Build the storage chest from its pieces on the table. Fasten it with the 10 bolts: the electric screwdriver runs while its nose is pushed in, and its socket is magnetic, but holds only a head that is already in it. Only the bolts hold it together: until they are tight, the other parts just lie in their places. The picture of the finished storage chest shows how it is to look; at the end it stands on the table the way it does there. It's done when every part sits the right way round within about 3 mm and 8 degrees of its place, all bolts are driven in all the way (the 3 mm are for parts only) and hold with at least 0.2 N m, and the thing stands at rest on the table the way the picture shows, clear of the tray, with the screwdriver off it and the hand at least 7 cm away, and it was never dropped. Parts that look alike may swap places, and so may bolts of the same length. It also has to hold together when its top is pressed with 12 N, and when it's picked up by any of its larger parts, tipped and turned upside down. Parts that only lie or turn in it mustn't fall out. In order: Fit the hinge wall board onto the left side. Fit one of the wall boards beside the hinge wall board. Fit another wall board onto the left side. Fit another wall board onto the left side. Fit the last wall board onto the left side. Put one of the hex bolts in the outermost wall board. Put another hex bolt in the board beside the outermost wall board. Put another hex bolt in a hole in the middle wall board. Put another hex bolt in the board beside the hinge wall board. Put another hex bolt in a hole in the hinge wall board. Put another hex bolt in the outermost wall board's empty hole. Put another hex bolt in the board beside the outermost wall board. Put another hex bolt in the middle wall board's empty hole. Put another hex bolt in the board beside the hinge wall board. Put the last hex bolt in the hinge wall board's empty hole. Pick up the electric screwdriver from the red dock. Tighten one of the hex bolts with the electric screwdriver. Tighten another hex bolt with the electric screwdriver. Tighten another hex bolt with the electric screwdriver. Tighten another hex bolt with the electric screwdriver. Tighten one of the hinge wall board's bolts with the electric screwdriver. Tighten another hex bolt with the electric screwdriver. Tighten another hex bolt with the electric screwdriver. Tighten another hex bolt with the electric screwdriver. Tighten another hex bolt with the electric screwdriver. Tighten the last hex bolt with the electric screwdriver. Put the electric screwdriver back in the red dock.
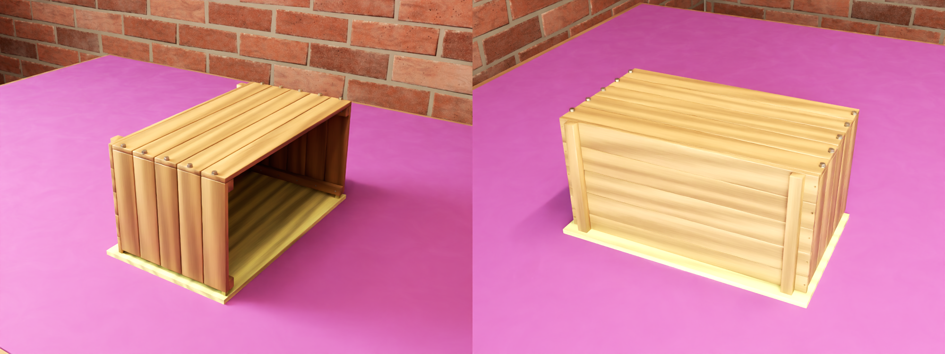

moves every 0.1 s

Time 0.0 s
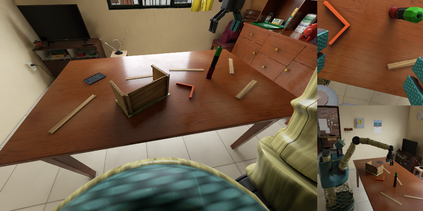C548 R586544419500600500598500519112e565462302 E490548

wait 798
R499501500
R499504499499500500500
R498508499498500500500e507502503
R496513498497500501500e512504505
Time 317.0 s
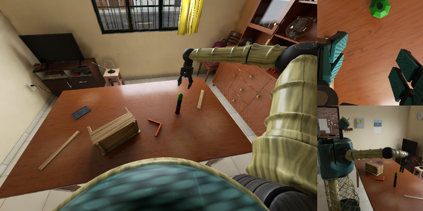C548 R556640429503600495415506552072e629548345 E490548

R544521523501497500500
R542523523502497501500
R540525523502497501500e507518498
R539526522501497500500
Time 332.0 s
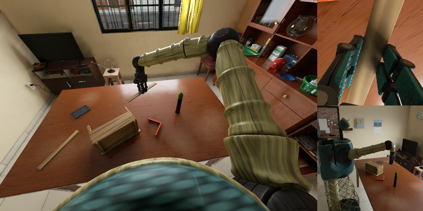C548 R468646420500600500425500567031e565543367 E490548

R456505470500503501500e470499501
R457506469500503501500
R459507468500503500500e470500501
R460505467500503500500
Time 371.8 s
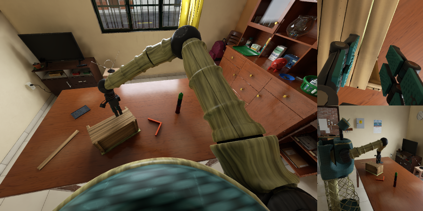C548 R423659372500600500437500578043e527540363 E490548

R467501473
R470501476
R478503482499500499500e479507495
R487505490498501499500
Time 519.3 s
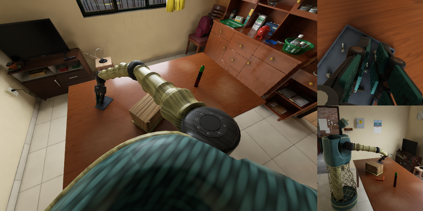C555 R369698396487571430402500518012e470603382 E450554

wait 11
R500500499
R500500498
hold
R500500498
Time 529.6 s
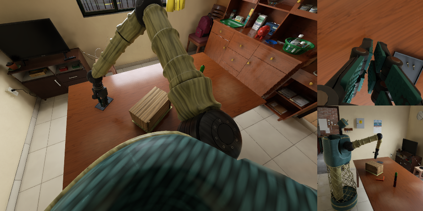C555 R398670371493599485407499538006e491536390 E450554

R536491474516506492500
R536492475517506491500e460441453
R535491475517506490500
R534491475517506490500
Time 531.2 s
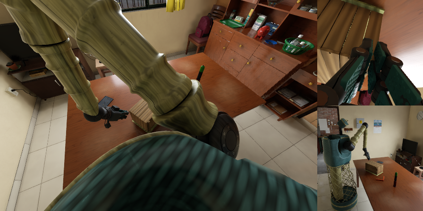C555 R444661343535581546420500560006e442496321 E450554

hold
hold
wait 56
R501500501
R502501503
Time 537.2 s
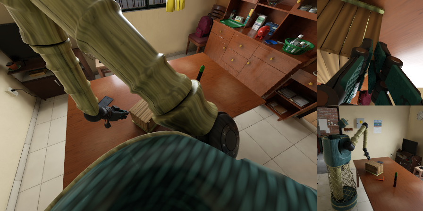C555 R444662343535581546420500560006e442496321 E450554

R504502506
R506503508
R506504508
R504504506
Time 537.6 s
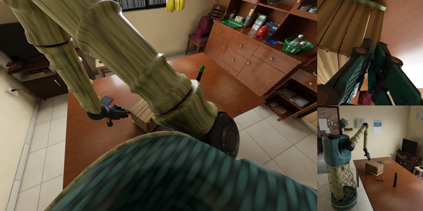C555 R446663345535582546420500560006e442497322 E450554

R501503503501500500500
R500503500
R500503499e500503503
R501502500
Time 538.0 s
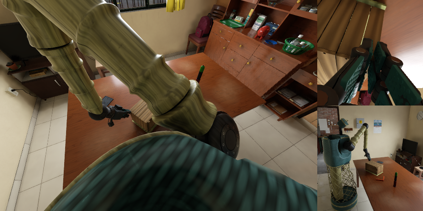C555 R446664347535581547420500560006e441498323 E450554

hold
hold
hold
hold
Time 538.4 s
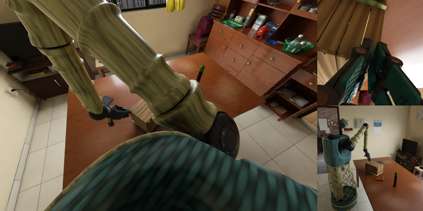C555 R447664347535581547420500560006e441498323 E450554

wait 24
R500501499
hold
R500502499
hold
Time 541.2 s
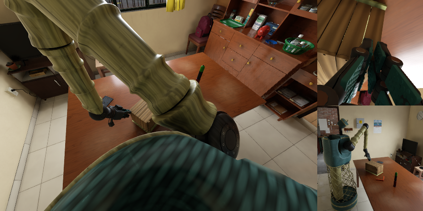C555 R447665347535581547420500560006e441499323 E450554

R499500499500500500507
hold
hold
R500500500
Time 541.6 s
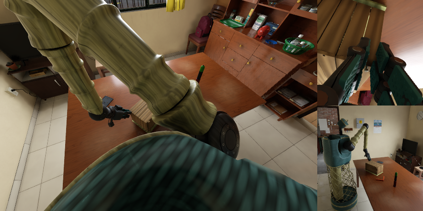C555 R446665346535581547420500560013e440499323 E450554

hold
hold
hold
hold
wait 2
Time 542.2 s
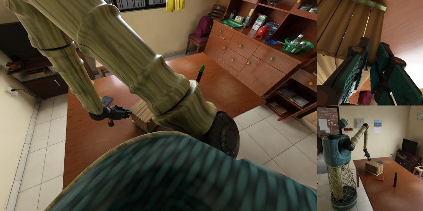C555 R446665347535581547420500560013e440499323 E450554

hold
hold
hold
hold
hold
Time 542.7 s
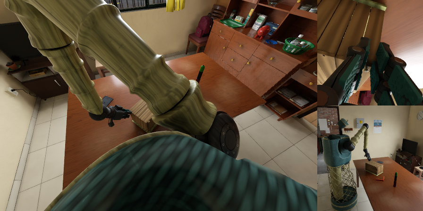C555 R446665347535581547420500560013e440499323 E450554

hold
hold
hold
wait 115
R499498500
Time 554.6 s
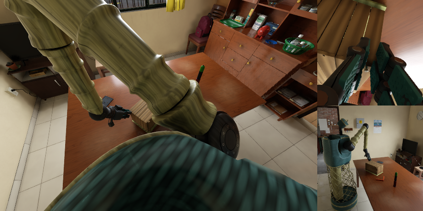C555 R446665347535581547420500560013e440499323 E450554

R498495500499500501500
R493493501497499502500
R488492503495497504500
R482495507492496505500
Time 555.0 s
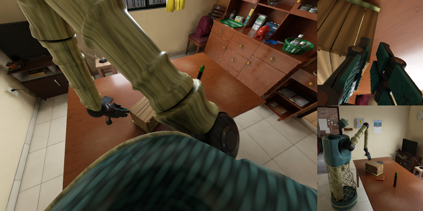C555 R442662347530585543418500558013e445495326 E450554

R477499511490494507500
R473503515488493508500
R471507518486493509500e535505550
R470508519485493509500
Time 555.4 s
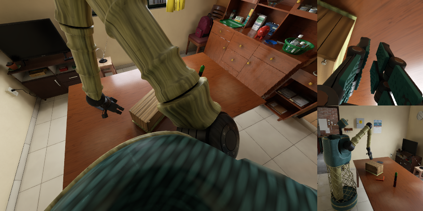C555 R431664354517594528413501550013e457495342 E450554

R470508520485492509500
R468507521485492508500e547526561
R466507521485492508500
R467508522484492508500
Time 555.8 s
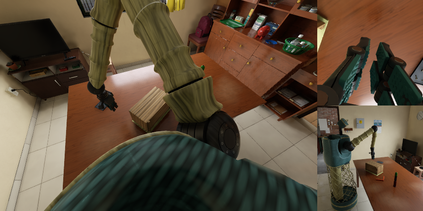C555 R416667362504600508408501539013e475506367 E450554

R469508521484492507500
R470508521484492507500
R470509521484492507500
R470511522484493506500e528563535
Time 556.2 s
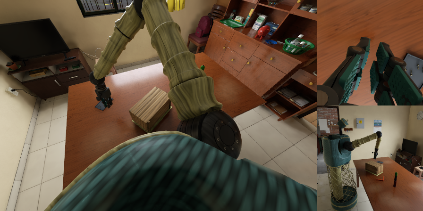C555 R403671372496599484404501528013e491528387 E450554

R470512522483493505500
R470514522483492505500
R470516521483492505500
R471518521483493504500
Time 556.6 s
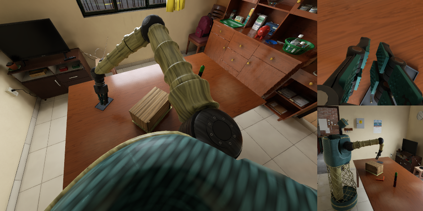C555 R391677381494591460401501516013e495554395 E450554

R473519521483493503500
R474520520484492503500
R474522518484493502500
R476522515486494501500
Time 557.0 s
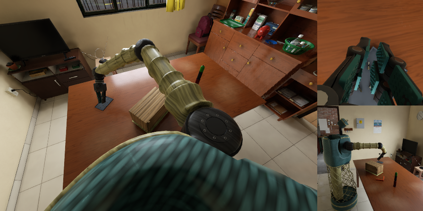C555 R380685390497579438400501505013e483578393 E450554

R479522511488495501500
R484519507491496501500
R490516503495497501500
R495511500498499501500
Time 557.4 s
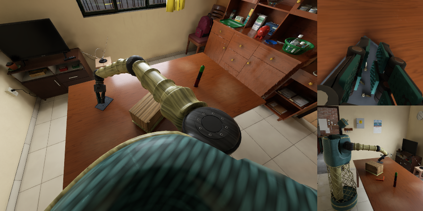C555 R374693394500571430400500500013e469596384 E450554

R498507498499500500500
R500504499
hold
hold
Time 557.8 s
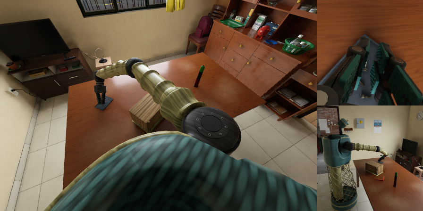C555 R374694393500571429400500500013e468599382 E450554

hold
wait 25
R500501499500499500500
R500502498500498500500
R500504497500496500500
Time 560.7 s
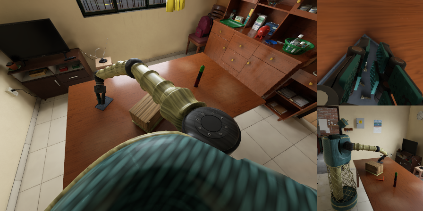C555 R374695393500571429400500499013e467599382 E450554

R500505496500495500500
R500506495500496500500
R500505498
R500504499
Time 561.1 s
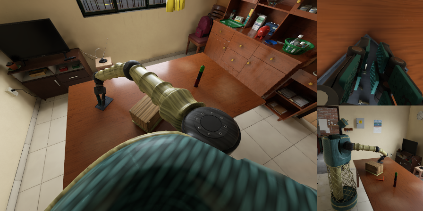C555 R374697392504571429400500493013e465601380 E450554

R501503499
hold
hold
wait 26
R500502499500500500493
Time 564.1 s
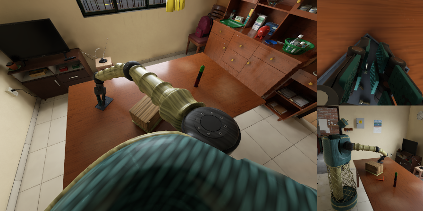C555 R374698392504571429400500493013e464601380 E450554

R500502499500500500493
R500502499500500500491
hold
hold
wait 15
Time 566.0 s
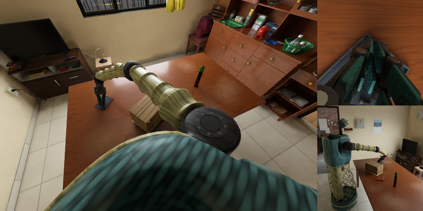C555 R374698392504571430400500493006e464602380 E450554

R501499498
R502495498501500500500
R505487496504501500500e518481515
R509480494506503500500
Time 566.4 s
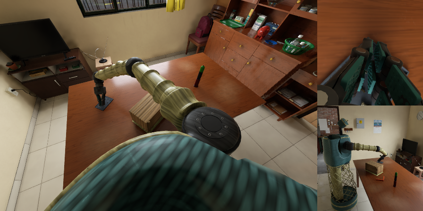C555 R376695391504573432400500494006e468598382 E450554

R514475489509505500500
R520474485512506500500
R524472482514507500500
R526472480515508499500
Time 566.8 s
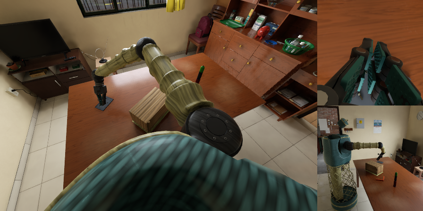C555 R385685384498585447400500504006e485577393 E450554

R528473478516508499500
R529475477516508498500
R529477476516508497500
R529478476516508496500
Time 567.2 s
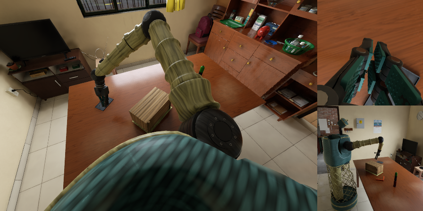C555 R395675376494594467401499515006e496550395 E450554

R529480476516508496500
R529482476516508495500e488438474
R530483477516508494500
R531483477516508494500
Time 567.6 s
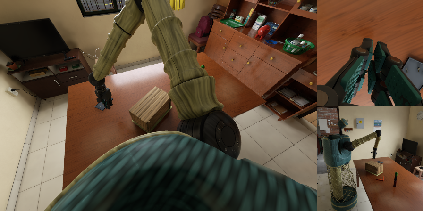C555 R410666364497600493404499529006e492522385 E450554

R530483477516508494500e463439451
R531487477516509493500
R531489478516509492500e454454439
R531490477516508491500
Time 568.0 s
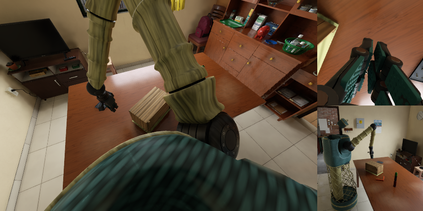C555 R424660355507599516409499541006e476498362 E450554

R532492477515508491500e454473438
R533494478515509491500e456482441
R532497478515509491500
R531499478515508491500e459498447
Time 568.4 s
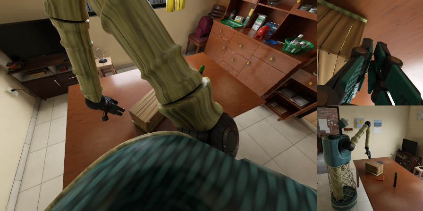C555 R439658345521591535415500552006e458489335 E450554

R529501479513507491500
R525504484511506492500
R519506490508505494500
R513508494505504496500
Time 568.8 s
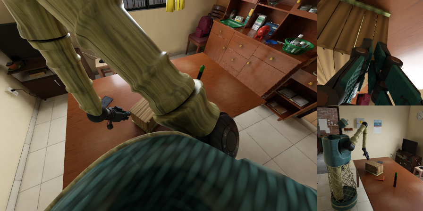C555 R448659339532584545419500558006e444492320 E450554

R508507497503502497500
R504506499
R502503500
hold
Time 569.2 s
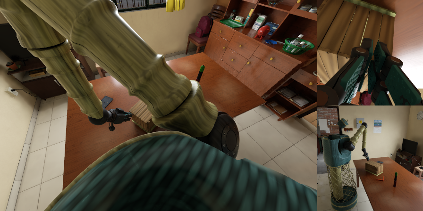C555 R451662339535581546420500560006e441495317 E450554

R500500500
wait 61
R501500501
R503500502
R505501504
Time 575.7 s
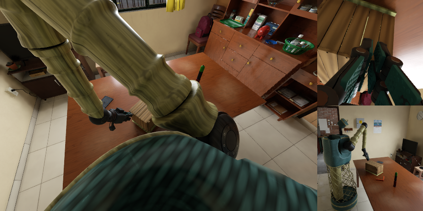C555 R451662339535581546420500560006e441495318 E450554

R506501506e501502506
R505502506
R503503504
R502504502
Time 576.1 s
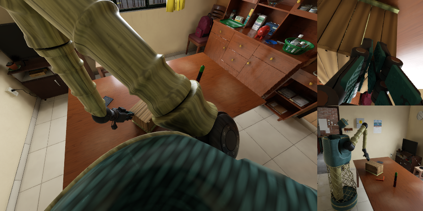C555 R453663341535582546420500560006e441496319 E450554

R501503500
R501502499
R500501500
R500501500
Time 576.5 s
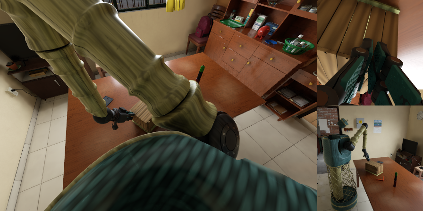C555 R453664342535581547420500560006e440497319 E450554

R500501500500501500500
hold
R500500499
hold
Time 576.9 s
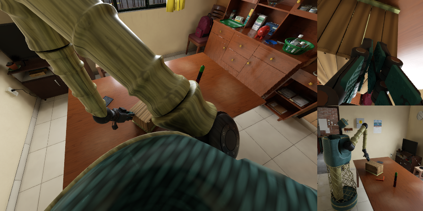C555 R453664342535581547420500560006e440498319 E450554

hold
R500500499500500500500
hold
hold
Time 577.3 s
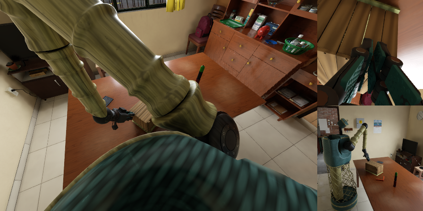C555 R453664342535581547420500560006e439498319 E450554

hold
hold
hold
hold
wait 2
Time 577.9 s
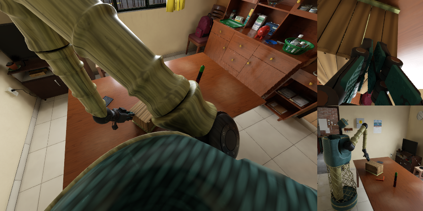C555 R453664342535581547420500560006e439498319 E450554

hold
hold
hold
hold
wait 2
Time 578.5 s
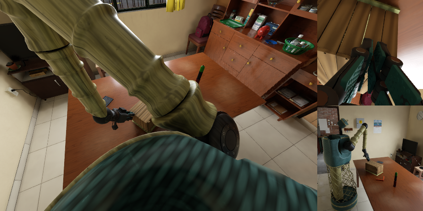C555 R453664342535581547420500560006e439498319 E450554

hold
hold
hold
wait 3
R500501499
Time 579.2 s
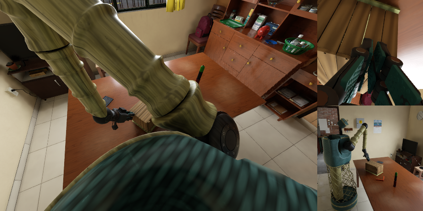C555 R453664342535581547420500560006e439498319 E450554

R500502499
R500503499
R500502499500500500514
R500500499500500500507
